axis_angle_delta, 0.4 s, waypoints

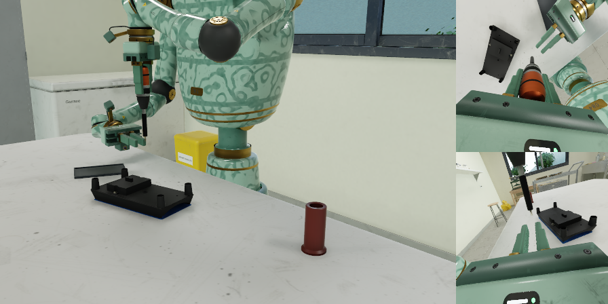R 355 -3 105, 0 100 -6, 100 0 0, 15. L 357 42 259, 0 0 -100, -86 -51 0, 36. Base. Camera 968 1070 395, -64 -72 -25, -75 66 0

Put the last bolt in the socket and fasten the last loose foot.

right position: -0.9 -10.0 3.2
left position: 1.3 13.1 -0.1; rotation: 0.60 0.80 -0.04 0.2; gripper: 2.7
base: 0.0 0.0 0.0
